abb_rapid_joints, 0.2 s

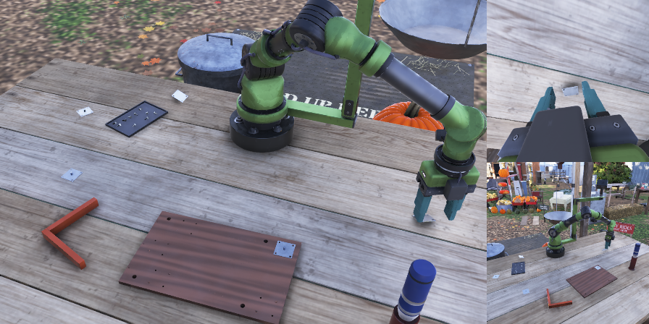R joints -36 50 46 86 -58 72 45, 204 443 812, 0 0 -100, 43 -90 0, 54. Camera 966 331 1502, -72 -29 -64, -36 93 -1
MoveAbsJ [-35.9,49.7,45.5,85.9,-58.5,72.2,44.9], vmax, fine, tool0;
g_MoveTo 53.7;

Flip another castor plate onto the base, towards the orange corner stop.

MoveAbsJ [-36.1,50.3,45.2,86.4,-58.6,70.6,45.9], vmax, fine, tool0;
